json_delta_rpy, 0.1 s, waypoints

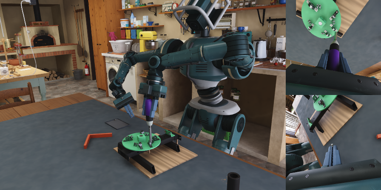R 361 -233 106, 1 71 -70, 79 -43 -43, 2. L 508 92 239, 35 7 -94, -17 98 1, 29. Base. Camera 1094 800 584, -60 -75 -28, -77 63 -5

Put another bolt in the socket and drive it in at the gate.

{"right": {"position": {"x": -0.9, "y": 31.4, "z": 1.3}, "rotation": {"roll": 6.5, "pitch": -5.5, "yaw": 4.2}, "grip": 0.00}, "left": {"position": {"x": -0.2, "y": 0.0, "z": 0.8}, "rotation": {"roll": -0.2, "pitch": 0.1, "yaw": 0.8}, "grip": 0.00}, "base": {"forward": 0.0, "left": 0.2, "turn_left": 0.0}}
